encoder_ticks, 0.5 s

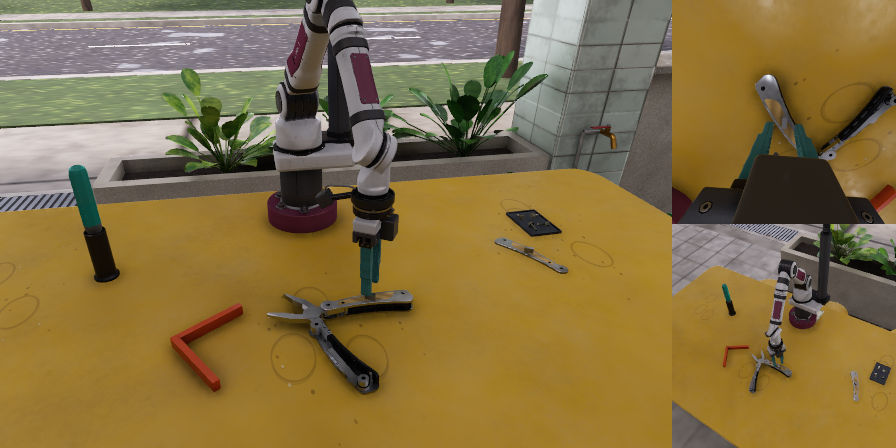R joints -12 36 108 -11 41 -57, 382 78 61, 1 0 -100, 85 -53 0, 30. Camera 1041 -95 548, -87 15 -48, 17 99 0
1915,2458,3282,1925,2512,1403,30

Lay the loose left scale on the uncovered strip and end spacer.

1905,2455,3279,1923,2520,1411,34
